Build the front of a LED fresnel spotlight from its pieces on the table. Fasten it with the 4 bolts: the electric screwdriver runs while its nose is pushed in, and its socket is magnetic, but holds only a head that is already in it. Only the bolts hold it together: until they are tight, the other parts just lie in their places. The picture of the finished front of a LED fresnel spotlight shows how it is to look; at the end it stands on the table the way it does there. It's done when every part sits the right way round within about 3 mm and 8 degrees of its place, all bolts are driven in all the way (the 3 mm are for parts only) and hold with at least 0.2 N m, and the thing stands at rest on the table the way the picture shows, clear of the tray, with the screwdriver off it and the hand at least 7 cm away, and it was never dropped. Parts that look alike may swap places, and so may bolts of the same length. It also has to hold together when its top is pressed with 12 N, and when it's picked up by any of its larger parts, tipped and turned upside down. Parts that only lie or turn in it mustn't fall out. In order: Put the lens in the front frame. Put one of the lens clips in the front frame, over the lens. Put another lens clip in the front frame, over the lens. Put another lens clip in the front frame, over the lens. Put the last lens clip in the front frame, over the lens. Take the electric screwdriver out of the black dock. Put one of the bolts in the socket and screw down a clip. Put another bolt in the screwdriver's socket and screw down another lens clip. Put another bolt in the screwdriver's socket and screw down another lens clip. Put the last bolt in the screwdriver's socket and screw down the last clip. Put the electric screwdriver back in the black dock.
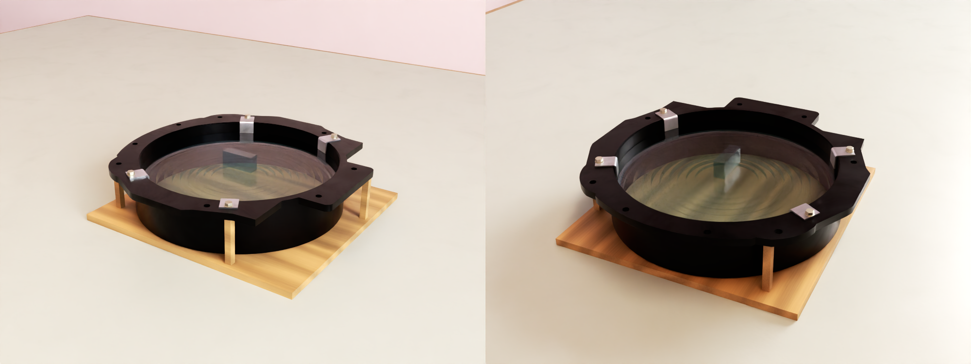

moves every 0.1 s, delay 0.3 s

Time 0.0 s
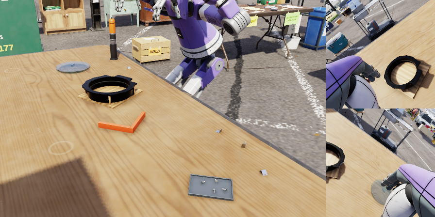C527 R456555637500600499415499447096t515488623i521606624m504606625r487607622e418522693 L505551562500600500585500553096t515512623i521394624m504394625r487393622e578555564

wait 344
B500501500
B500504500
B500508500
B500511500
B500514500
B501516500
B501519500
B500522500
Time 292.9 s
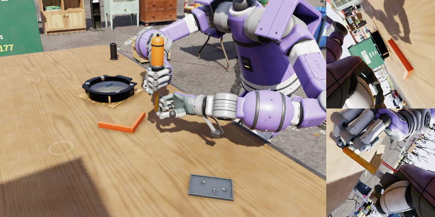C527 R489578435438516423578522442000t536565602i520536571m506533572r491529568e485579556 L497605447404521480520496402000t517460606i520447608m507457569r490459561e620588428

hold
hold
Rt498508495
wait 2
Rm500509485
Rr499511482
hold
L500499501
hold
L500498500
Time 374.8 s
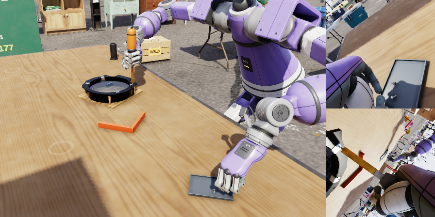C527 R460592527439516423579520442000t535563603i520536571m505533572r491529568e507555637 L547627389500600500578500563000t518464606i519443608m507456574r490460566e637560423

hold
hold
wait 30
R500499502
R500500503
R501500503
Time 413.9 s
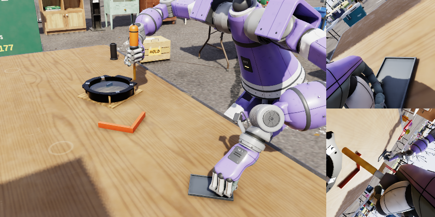C527 R462589528439516423579520442000t535563603i520536571m506533572r491529568e508551639 L545633392499600500578501563000t518460607i519447608m507456574r490460566e635564423

Rt499503498 L501501500m500500498r500499498
Rr499511483 Lm500500498r500499498
Rt498504498
Rt498504498
hold
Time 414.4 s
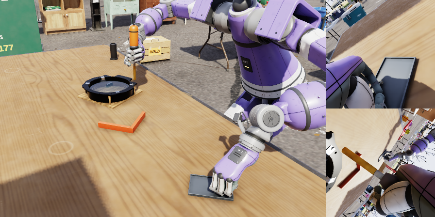C527 R462589528439516423579520442000t535563603i520536571m506533572r491529568e508551639 L545633392500600500578500563000t518460606i519447607m507456570r490459562e635564423

Rt498505497
hold
Rm500509485
Rt497505497
hold
Rt498503498
Rt499502499i501507484
Rt500502499
R501498498 L501499500
R500496494t499502499 L500493500
R498493486501501499500 L499482500
R496490474501502499500 L498467500
R495486463500502499500 L494461500498502501500
R494482455500503499500i500508484e473522472 L485467499494505506500
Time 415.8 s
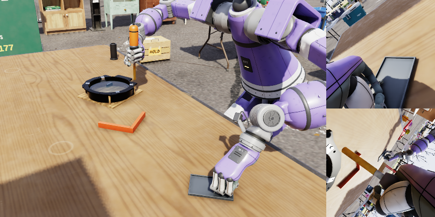C527 R462588527439516423579521442000t536563603i520536571m505533572r491529568e508552638 L545632392500600500578500563000t518460606i519447607m507456569r490459561e635564423

R494479452501504499500 L477476498490508510500
R495477451501504500500 L472483496489510512500
R498477452500503500500 L470486496489510513500
R502476452500503499500 L471485496489510513500
R505476451501504499500 L471485499489511513500
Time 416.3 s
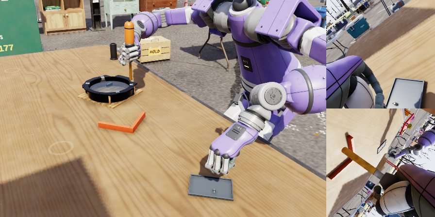C527 R459581508435516426576520438000t536563603i520536571m505533572r491529568e497563627 L539616391492599492581511558000t518460606i519447607m507456569r490459561e636559422

R508476452501504499500 L472484501488511512500
R510476452500504499500e481508449 L472484503488511512500
R512476454500504499500 L473483505488511511500
R516476454500504500500 L474482507489511511500
R520475455501505500500e491501444 L476482509489512512500
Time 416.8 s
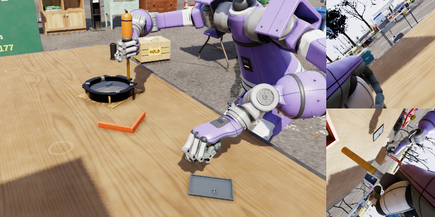C527 R461569482431516429572520434000t536563603i520536571m505533572r491529568e484566604 L523608389468592476585539536000t518460606i519447607m507456569r490459561e632565422

R522476459501504499500 L478483510489512512500
R523477463500504499500e498493451 L478483512488512510500
R520482471500503499500 L479483514487512509500
R515487480501502500500i499508484r499511484 L480483517487513510500
R509492490501501500500 L483485518488513510500i500501499
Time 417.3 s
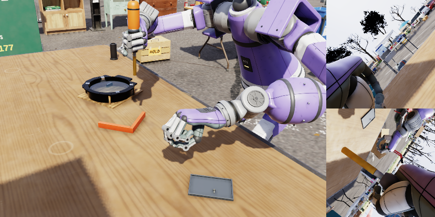C527 R469556459426516435567519428000t536563603i520536571m505533572r491529568e479567575 L508599393446577467580560508000t518460606i519447607m507456569r490459561e628572422

R504497496 L483485520489513510500
L484486521489512509500
Rt498503498 L485487523488513508500
Rt498504498i500508484 L486489524487513507500
L487490525487513507500
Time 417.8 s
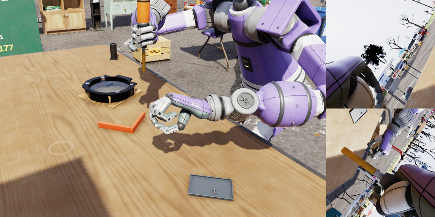C527 R476551450424515437564519426000t536563603i519536571m505533572r491529568e479565562 L496589402425557466565571474000t518460606i519447607m507456569r490459561e621575422

L488492526488513508500
Rt499502499 L490493526488514508500
L493495526488514506500
L494495526488514505500
L494496527488514505500
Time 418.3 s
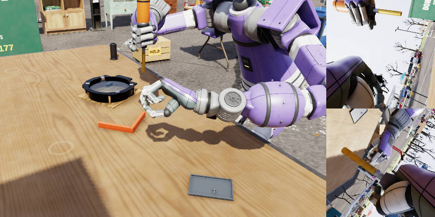C527 R476551450424515437565519426000t535563603i519536571m505533572r491529568e479566562 L489583414413541473549569447000t518460606i519447607m507456569r490459561e616575421

L495497528487514506500
L497500528488514506500
L499502528488514505500
L500504527488514504500
L501505527487514503500
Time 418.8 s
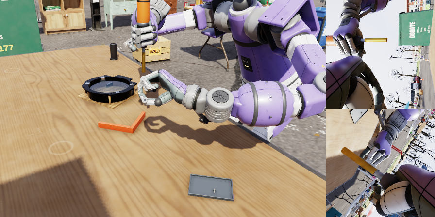C527 R476551450424515437565519426000t535563603i520536571m505533572r491529568e479566562 L485581429404527489526558423000t518460606i519447607m507456569r490459561e610574420

L502507528487515503500
Rm501510486 L502509529487515504500
L502511528488514504500
L503512525487514503500
L504512521487515501500
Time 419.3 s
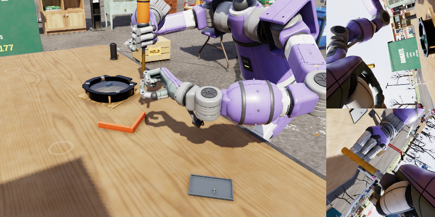C527 R476551450424515437565519426000t535563603i520536571m505533572r491529568e479566562 L485583444402520508500539408000t518460606i519447607m507456569r490459561e604573419

Ri501508484 L504512519487515501500
L504511518487514501500
L504512516488513502500
Rm500510486 L504511515490511502500
L503509511493508501500
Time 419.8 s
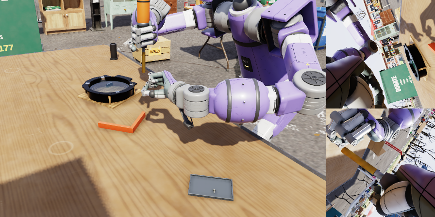C527 R476551450424515437565519426000t535563603i520536571m506533572r491529568e479566562 L486589457406520529474517405000t518460606i519447607m507456569r490459561e596572420

L502504507495505501500
hold
hold
Ri500508484 L500500500
hold
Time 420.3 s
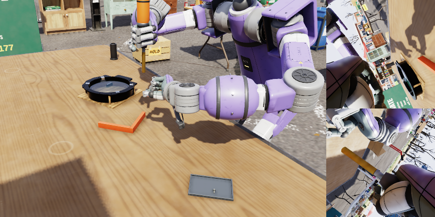C527 R476551450424515437565519426000t535563603i520536571m506533572r491529568e479566562 L488594464412523541458501409000t518460606i519447607m507456569r490459561e591571420

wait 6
Rm500509485
hold
hold
hold
R501502502
R502507504 L499500501
R503515507e501509509 L498500502
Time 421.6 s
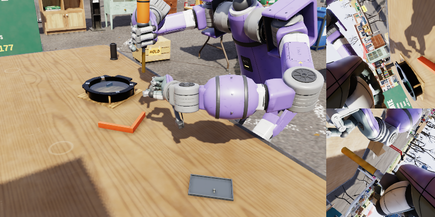C527 R476551450424515437565519426000t535563603i520536571m505533572r491529568e479566562 L488594464412523541458500409000t518460606i519447607m507456569r490459561e591571420

R504525508
R504529507e504519512
R502524504
R501513501
R501506500
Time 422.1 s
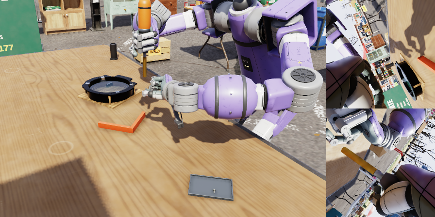C527 R477557453424515437565519426000t535563603i520536571m505533572r491529568e480570566 L488594464412523541458500409000t518460606i519447607m507456569r490459561e591571420

Ri500508485 L500499500
hold
Rr500511484
hold
hold
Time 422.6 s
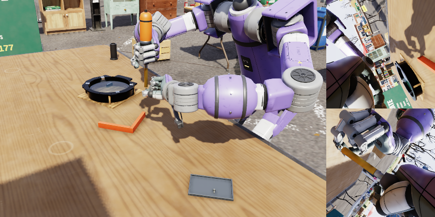C527 R477564454424515437565519426000t535563603i520536571m505533572r491529568e481575568 L488594464412523541458500409000t518460606i519447607m507456569r490459561e591571420

hold
hold
hold
Rr499511484
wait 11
Rm500510486
hold
L500500500500498500500
L501500501501496499500
L501500501501492498500
L501500501501488497500
L501500502502485497500
L501500502503484497500
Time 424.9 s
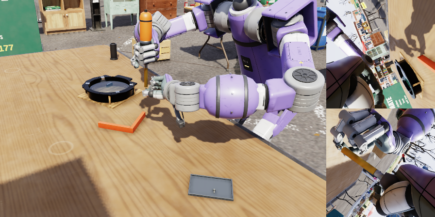C527 R477564454424515437565519426000t535563603i520536571m505533572r491529568e481575568 L488594464411523538461502408000t518460606i519447607m507456569r490459561e592571420

L500500502502487497500
L500499501501491498500
Rr499511484
hold
L500500501500500500500
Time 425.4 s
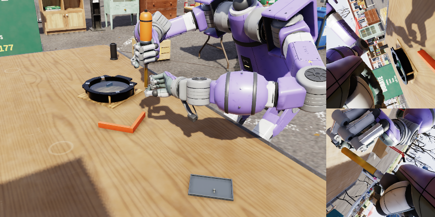C527 R477564454424515437565519426000t535563603i520536571m505533572r491529568e481575568 L487594464405528516485506401000t518460606i519447607m507456569r490459561e599570419

hold
hold
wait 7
Rm501509485
hold
hold
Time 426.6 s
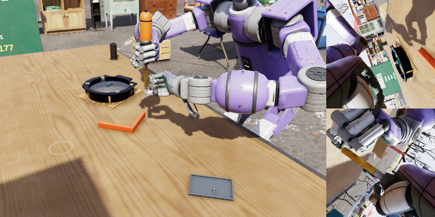C527 R477564454424515437565519426000t535563603i520536571m506533572r491529568e481575568 L487594465405528514487506401000t518460606i519447607m507456569r490459561e600569419

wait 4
L501498500500501500500
L501497499500502501500
L500497499500502501500
Rm500509485
L500498501
hold
hold
L500499500
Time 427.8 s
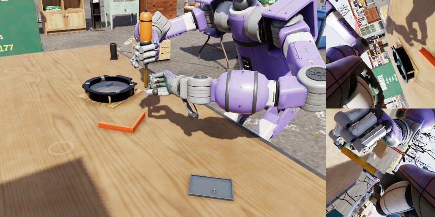C527 R477564454424515437565519426000t535563603i520536571m506533572r491529568e481575568 L487593464405527516485506401000t518460606i519447607m507456569r490459561e600569419

hold
hold
hold
hold
hold
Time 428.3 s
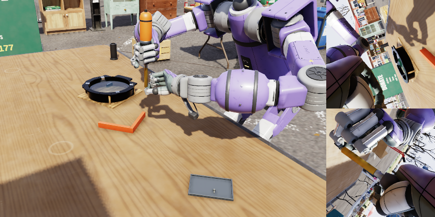C527 R477564454424515437565519426000t535563603i520536571m506533572r491529568e481575568 L487592465405527516485506401000t518460606i519447607m507456569r490459561e600569418

hold
hold
hold
Li500501500
Rm500510486
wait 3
Ri500508484
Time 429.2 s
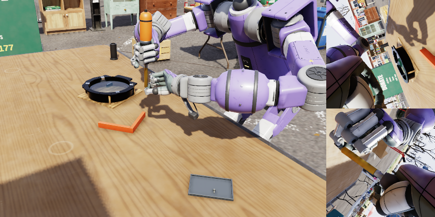C527 R477564454424515437565519426000t535563603i520536571m505533572r491529568e481575568 L487592465405527516485506401000t518460606i519447607m507456569r490459561e600569418

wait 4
L501499500
L501498500
hold
L500499500
hold
hold
hold
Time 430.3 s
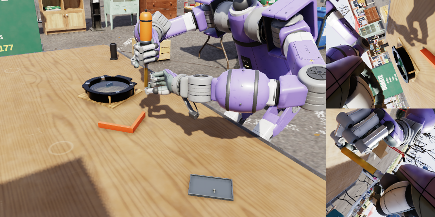C527 R477564454424515437565519426000t535563603i520536571m505533572r491529568e481575568 L488592465405527516485506401000t518460606i519447607m507456569r490459561e600569418

hold
hold
hold
hold
hold
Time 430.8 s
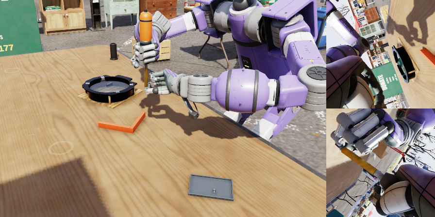C527 R477564454424516437565519426000t535563603i520536571m505533572r491529568e481575568 L488592464405527516485506401000t518460606i519447607m507456569r490459561e600569418

hold
Rm500509485
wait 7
Lt500499500
Rm501510485
L501500499
hold
hold
hold
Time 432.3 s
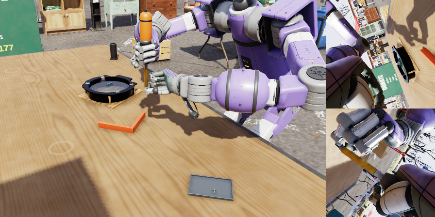C527 R477564454424516437565519426000t535563603i520536571m505533572r491529568e481575568 L488592465405527516485506401000t518460606i519447608m507456569r490459561e600569418

hold
hold
Li500502499
hold
hold
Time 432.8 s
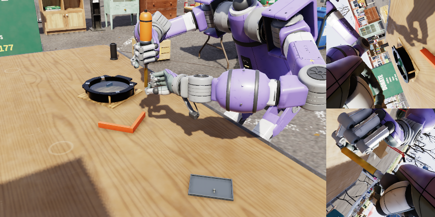C527 R477564454424515437565519426000t535563603i520536571m506533572r491529568e481575568 L488592464405527516485506401000t518460606i519447608m507456569r490459561e600569418

hold
hold
hold
hold
Rm500510486
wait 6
L500499500
hold
L500498500
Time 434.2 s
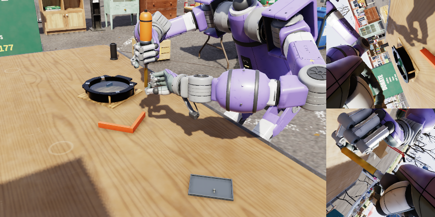C527 R477564454424515437565519426000t535563603i520536571m506533572r491529568e481575568 L488592464405527516485506401000t518460606i519447608m507456569r490459561e600569418

hold
hold
hold
hold
Rm500509485
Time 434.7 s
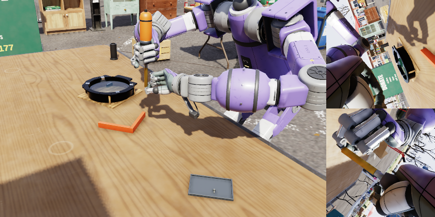C527 R477564454424515437565519426000t535563603i520536571m505533572r491529568e481575568 L488591464405527516485506401000t518460606i519447608m507456569r490459561e600569418

Ri500508485
hold
hold
L501501500
L501503500
L501504500
L500504500
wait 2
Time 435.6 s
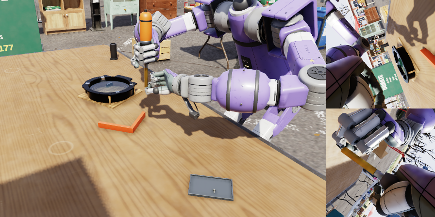C527 R477564454424516437565519426000t535563603i520536571m505533572r491529568e481575568 L488592464405527516485506401000t518460606i519447608m507456569r490459561e600569418

L500501500t500498499
hold
hold
hold
hold
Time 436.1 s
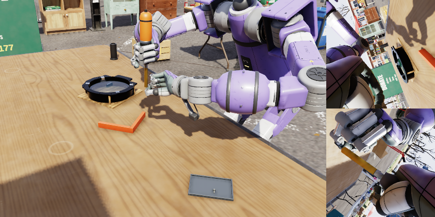C527 R477564454424515437565519426000t535563603i520536571m505533572r491529568e481575568 L488593464405527516485506401000t518460606i519448607m507456569r490459561e600569419

hold
hold
hold
hold
hold
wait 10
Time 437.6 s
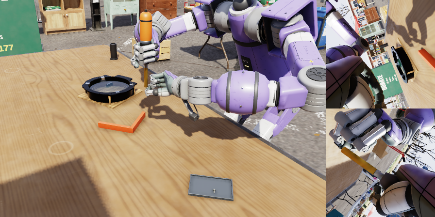C527 R477564454424515437565519426000t535563603i520536571m505533572r491529568e481575568 L488593464405527516485506401000t518459606i519448607m507456569r490459561e600570419

hold
hold
hold
hold
Rm501510486
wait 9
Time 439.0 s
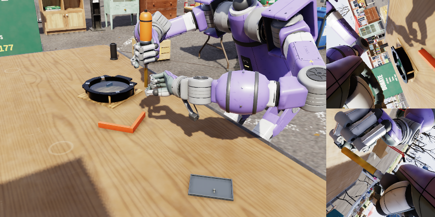C527 R477564454424515437565519426000t535563603i520536571m506533572r491529568e481575568 L488593464405527516485506401000t518459606i519448607m507456569r490459561e600570419

hold
Rm500509485
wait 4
Ri500508484
hold
R499496501 L502502500t501494497i501505497
R497492503e496492504 L504505500t501489494i502510494m500500499r500500499
R487497509500499499500 L509505495500498498500t502484489i503514490m500500497r500499497
R475508516500497499500 L514502487500495496500t502484489i503514490
R465516523501496499500e498493537 L510499474499490490500t502483489i503515490m500500497r500499497
R462520527501495499500e499488542 L499499462498484484500m500500497r500499497
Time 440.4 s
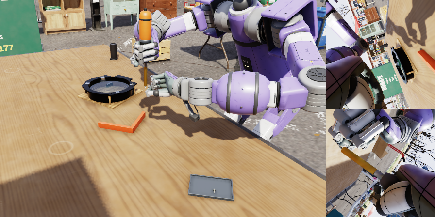C527 R477563454424515437565519426000t535563603i520536571m506533572r491529568e481574568 L488594464405527516485506401000t518459606i519449607m507456569r490459561e601570419

R463521534500495499500e501485545 L491500454499479480500
R467523541500496499500e504482548 L487502450501477478500t503483488m500499498
R476522546500496500500 L491502452503477478500i504516489
R483520546501495500500 L498501456505478479500
R488520546501495499500e515498541 L508502460506478480500e496465501
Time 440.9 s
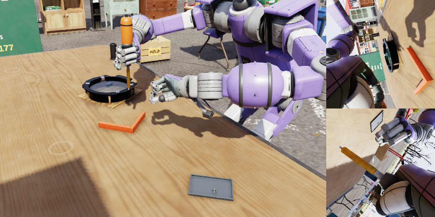C527 R461571465428516432570519431000t535563603i520536571m506533572r491529568e480570586 L491596448411546496508506400000t518458606i519449607m507456564r490457556e605559416

R491521550501495499500 L517502462508477479500t502485490i503514491
R497522550501495499500m500510486 L524503467509477480500t501488492i502511493
R499518547500495499500 L529504472511476480500t502486491i503512492e510483502
R501515536500495499500 L533504477513477481500t501488492i502510493m500500501r500500501e515493500
R501512525 L538504479515476482500t501493495i501505496m499501505r500502504e522502499
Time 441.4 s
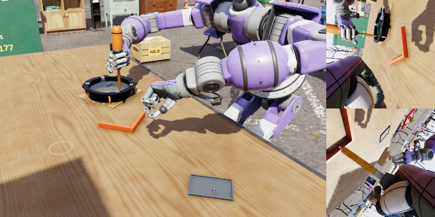C527 R451582489434515427575519437000t535563603i520536571m506533572r491529568e486567609 L493598425441576472548505412000t518458607i519449608m507455563r490457556e602542416

R500505513 L542502482516476484500t500501498i500498499m500503506r500501506e528505500
R502505505 L548506485516478485500t500505500i499494500m500501505r500502508
L549503487516480488500t500504500r500501506
R501497500 L545501490514482491500t500504501i499496501m500500502
R501500499501499500500 L536502493512486493500m500500502
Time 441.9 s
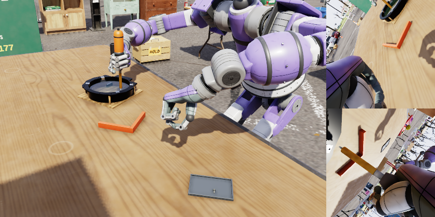C527 R450590506438515423578519441000t535563603i520536571m505533572r491529568e495571621 L513601413480595477581503441000t518458606i519449607m506457567r490458560e612539416

L525502495509490495500m500500502
L514501497505495497500m499500502
L506500499502498498500m499500502
Lm500500502
L500500500500500500500m500499502
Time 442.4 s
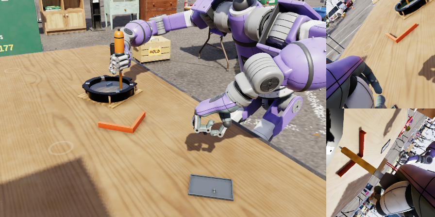C527 R451590506439515422579519441000t535563603i520536571m505533572r491529568e495571621 L535602409499600498595500467000t518464607i518443608m507457571r490459566e628543419

hold
L500500500
hold
hold
hold
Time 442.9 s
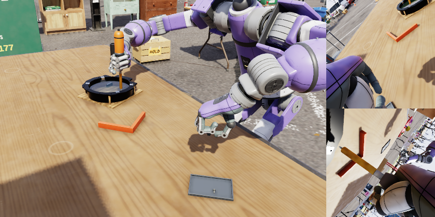C527 R451590506439515422579519442000t535563603i520536571m505533572r491529568e495571621 L536602409500600500595500469000t518464607i518442608m506456574r490459566e629544419

hold
hold
Ri501508485
hold
hold
hold
hold
Ri500508485
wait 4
R499500500
R496501500
R493502499
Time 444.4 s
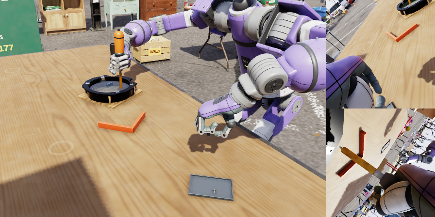C527 R451590506439515422579519442000t535563603i520536571m505533572r491529568e495571621 L536602409500600500595500469000t518464607i518442608m506456574r490459566e628544419

R492503499
R494502499
hold
R500499500
hold
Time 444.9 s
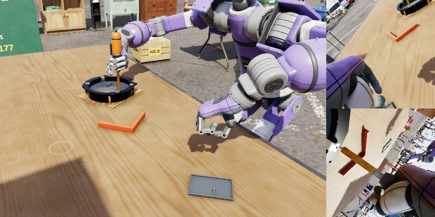C527 R448591506439515422579519442000t535563603i520536571m505533572r491529568e495572620 L536602409500600500595500469000t518464607i518442608m506456574r490459566e628544419

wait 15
R500500500
R500501500
R500502500
R500503500
R500502500
R500501500
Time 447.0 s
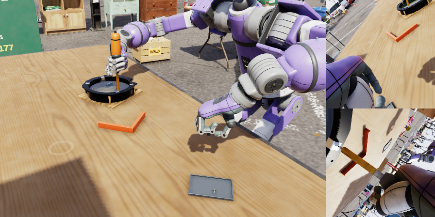C527 R447592505439515422579519442000t535563603i520536571m505533572r491529568e494573619 L536602409500600500595500469000t518464607i518442608m506456574r490459566e628544419

hold
hold
hold
hold
hold
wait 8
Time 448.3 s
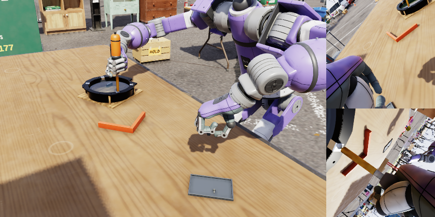C527 R447593505439515422579519442000t535563603i520536571m505533572r491529568e494574619 L536602409500600500595500469000t518464607i518442608m506456574r490459566e628544419

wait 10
R499500500
Rm501509485
R500500500
R500501500
hold
R500501500
hold
Rm500510485
hold
hold
hold
hold
